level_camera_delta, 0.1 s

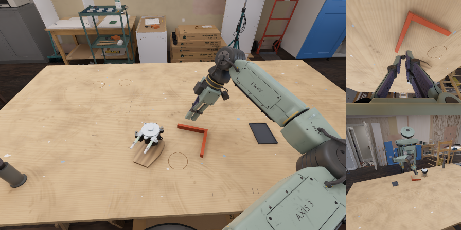R 73 454 489, -42 91 -2, 8 1 -100, 11. Base. Camera 557, 0 68 73, 100 0 0

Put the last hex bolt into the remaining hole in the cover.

R487491496501457496489
